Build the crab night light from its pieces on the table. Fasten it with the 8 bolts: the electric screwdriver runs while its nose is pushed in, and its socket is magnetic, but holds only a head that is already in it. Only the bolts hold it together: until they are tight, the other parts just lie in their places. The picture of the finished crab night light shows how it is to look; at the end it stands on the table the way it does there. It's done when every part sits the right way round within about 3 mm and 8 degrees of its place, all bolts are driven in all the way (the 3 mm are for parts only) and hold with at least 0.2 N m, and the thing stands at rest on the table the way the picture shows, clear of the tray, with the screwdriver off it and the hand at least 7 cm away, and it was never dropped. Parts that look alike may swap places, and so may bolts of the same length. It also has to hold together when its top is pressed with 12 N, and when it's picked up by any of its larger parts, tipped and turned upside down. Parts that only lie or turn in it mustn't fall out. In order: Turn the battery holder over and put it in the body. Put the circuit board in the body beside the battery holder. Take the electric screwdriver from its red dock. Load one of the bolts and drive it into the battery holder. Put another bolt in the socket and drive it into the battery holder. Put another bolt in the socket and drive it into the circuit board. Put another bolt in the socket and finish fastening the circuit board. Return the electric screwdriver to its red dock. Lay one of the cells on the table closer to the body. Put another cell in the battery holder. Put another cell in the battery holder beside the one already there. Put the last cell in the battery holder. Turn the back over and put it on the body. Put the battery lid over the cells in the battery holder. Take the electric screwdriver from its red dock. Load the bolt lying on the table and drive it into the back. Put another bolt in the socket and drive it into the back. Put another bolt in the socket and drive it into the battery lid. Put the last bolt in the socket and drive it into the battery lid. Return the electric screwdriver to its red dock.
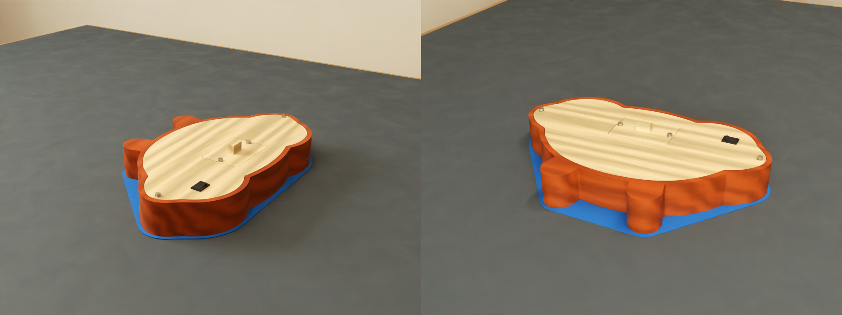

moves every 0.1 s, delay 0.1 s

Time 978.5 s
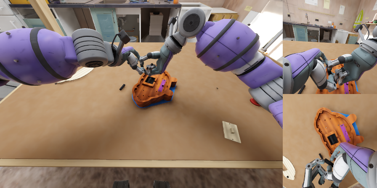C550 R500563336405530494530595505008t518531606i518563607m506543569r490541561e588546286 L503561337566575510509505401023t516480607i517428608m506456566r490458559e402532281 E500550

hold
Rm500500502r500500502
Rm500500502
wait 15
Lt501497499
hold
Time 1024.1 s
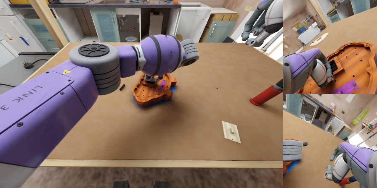C550 R574530318500600500535500594008t518531606i518563608m506543574r490540566e618517254 L514589344493600503591507460000t517460606i519448608m507457571r490460563e476534295 E500550

L498497501
L495498502
L494498503e495495501
L495498503
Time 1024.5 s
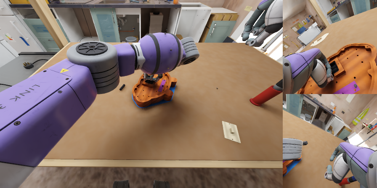C550 R574530318500600500535500594008t518531606i518563608m506543574r490540566e618517254 L513588345493600503591507460000t517460606i519448608m507457571r490460563e475534295 E500550

hold
hold
hold
hold
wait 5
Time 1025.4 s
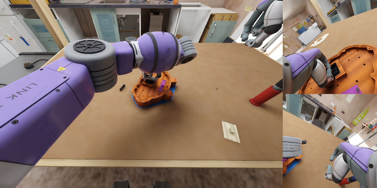C550 R574530318500600500535500594008t518531606i518563608m506543574r490540566e618517254 L512588346493600503591507460000t517460606i519448608m507457571r490460563e475533296 E500550

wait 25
L500501500
L500502500
L501502500
L501502500
hold
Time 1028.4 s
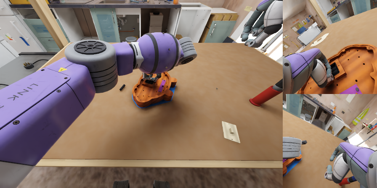C550 R574530318500600500535500594008t518531606i518563608m506543574r490540566e618517254 L513588345493600503591507460000t517460606i519448608m507457571r490460563e475533295 E500550

L500502499
L500503499
L500503500
L500503500
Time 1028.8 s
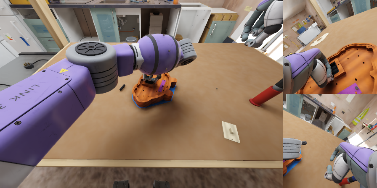C550 R574530318500600500535500594008t518531606i518563608m506543574r490540566e618517254 L513589345493600503591507460000t517460606i519448608m507457571r490460563e475534295 E500550

L500503500
L501502499
L502502499
L502502499
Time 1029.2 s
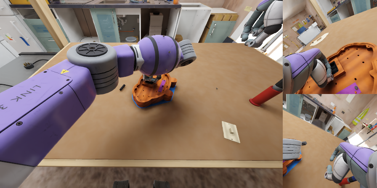C550 R574530318500600500535500594008t518531606i518563608m506543574r490540566e618517254 L513590345493600503591507460000t517460606i519448607m507457571r490460563e475535295 E500550

L502502499
L503502499
L503502499
hold
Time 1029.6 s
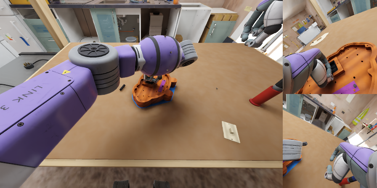C550 R574530318500600500535500594008t518531606i518563608m506543574r490540566e618517254 L514590345493600503591507460000t517460606i519448607m507457571r490460563e476535295 E500550

hold
hold
L500501500
hold
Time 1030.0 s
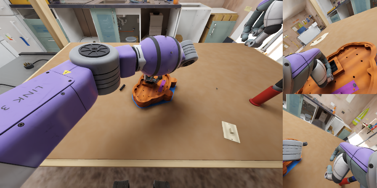C550 R574530318500600500535500594008t518531606i518563608m506543574r490540566e618517254 L514590345493600503591507460000t517460606i519448607m507457571r490460563e476535295 E500550

L501500500
hold
L500499500
L500499500
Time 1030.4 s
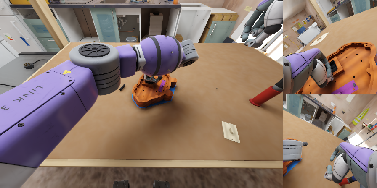C550 R574530318500600500535500594008t518531606i518563608m506543574r490540566e618517254 L514590345493600503591507460000t517460606i519448608m507457571r490460563e477535295 E500550

L500499500
L500499500
hold
L500498501
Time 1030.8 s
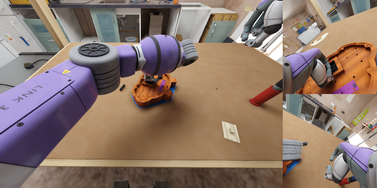C550 R574530318500600500535500594008t518531606i518563608m506543574r490540566e618517254 L514590345493600503591507460000t517460606i519448608m507457571r490460563e476534295 E500550

L500497501
L498497501
L496498501
L496498501
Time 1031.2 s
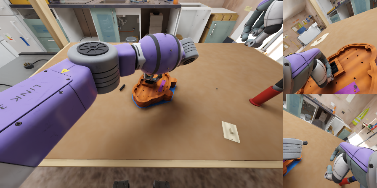C550 R574530318500600500535500594008t518531606i518563608m506543574r490540566e618517254 L513589345493600503591507460000t517460606i519448608m507457571r490460563e476534295 E500550

L496498502
hold
hold
hold
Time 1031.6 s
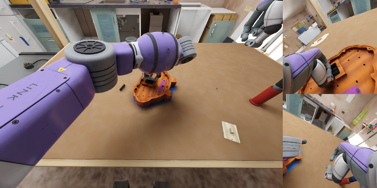C550 R574530318500600500535500594008t518531606i518563608m506543574r490540566e618517254 L512588346493600503591507460000t517460606i519448608m507457571r490460563e475533296 E500550

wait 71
L500499500
L500497499t500504504i499496504
L500494499t499516513i497481513m499500502r500500501
L500493500t499530516i496468515r500500502
L500494500t498527512i497469511m500500502r500500503
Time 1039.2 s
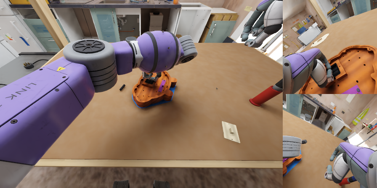C550 R574530318500600500535500594008t518531606i518563608m506543574r490540566e618517254 L512587345493600503591507460000t517465611i518442613m507457572r490460564e474533296 E500550

L500496500t499520505
Lt499514502m500500501
Lt500507501i500498500
Lt500503500
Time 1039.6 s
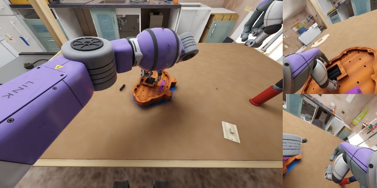C550 R574530318500600500535500594008t518531606i518563608m506543574r490540566e618517254 L512585345493600503591507460044t515493623i515412624m506457574r490460566e474532296 E500550

Lt499500500
Lt500499500
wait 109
Lt500499498i500503495
L500503500t500494492i501509486
L500506500t500489483i501511484
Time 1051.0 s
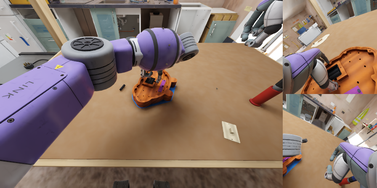C550 R574530318500600500535500594008t518531606i518563608m506543574r490540566e618517254 L512585345493600503591507460046t515495623i515412623m506457574r490460566e474532296 E500550

L500507500t501490485i502510489
L501506500t501490491i501510496
L501504500t501490497i501510499
Lt501488499i501512500
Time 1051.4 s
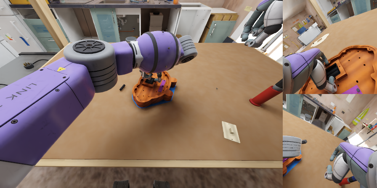C550 R574530318500600500535500594008t518531606i518563608m506543574r490540566e618517254 L512587345493600503591507460027t516483607i517426608m506457574r490460566e475533296 E500550

Li502512500
Lt501494500i501505500
Li501505500
Lt500494500i500503500
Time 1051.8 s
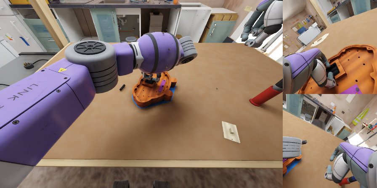C550 R574530318500600500535500594008t518531606i518563608m506543574r490540566e618517254 L512588345493600503591507460009t517472606i518438608m506457574r490460566e475534295 E500550

Lt500497500i500501500
Lt500498498i501506497m500500499r500500498
Lt501494496i502511495m500500497r500500497
Lt502488493i503515492
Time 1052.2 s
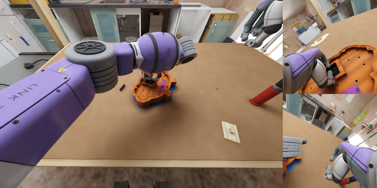C550 R574530318500600500535500594008t518531606i518563608m506543574r490540566e618517254 L512588345493600503591507460003t518467606i519442608m506457574r490460566e475534295 E500550

Lt502488494i502510494m500500497r500500497
Lt499501503i498492504m500500502r500500502
Lt499502503
hold
